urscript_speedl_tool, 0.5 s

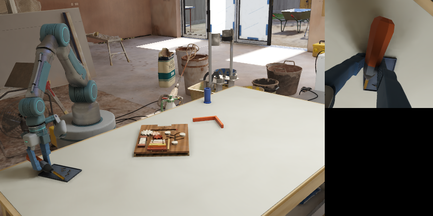R -512 681 1283, 9 99 -6, 57 0 82, 33. Base. Camera 713, -2 34 94, 100 5 0

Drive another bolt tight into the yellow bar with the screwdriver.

speedl(in_tool([-0.002, 0.004, -0.028, 0.00, 0.08, 0.00]), a=5)
rq_move(200)
set_base([0.000, 0.000, 0.000])
